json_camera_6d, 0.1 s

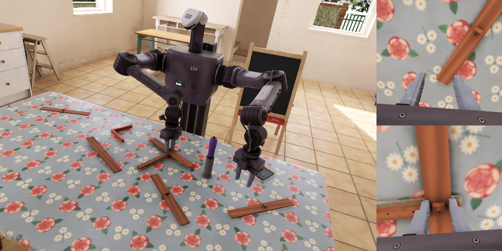R -98 120 1365, -12 88 46, 69 -26 68, 30. L 221 219 1040, -12 88 47, 72 40 -57, 45. Base. Camera 781, 12 -88 -46
{"right": {"position": [-0.098, 0.120, 1.365], "rotation": [-0.714, -0.401, 0.574, 0.690, -0.262, 0.675], "gripper": 0.030}, "left": {"position": [0.221, 0.219, 1.040], "rotation": [0.685, -0.270, 0.676, 0.719, 0.399, -0.569], "gripper": 0.045}, "base": [0.000, 0.000, 0.000]}

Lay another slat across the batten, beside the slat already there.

{"right": {"position": [-0.098, 0.119, 1.364], "rotation": [-0.714, -0.401, 0.574, 0.690, -0.262, 0.675], "gripper": 0.030}, "left": {"position": [0.218, 0.219, 1.040], "rotation": [0.698, -0.263, 0.666, 0.707, 0.405, -0.580], "gripper": 0.045}, "base": [0.000, 0.000, 0.000]}
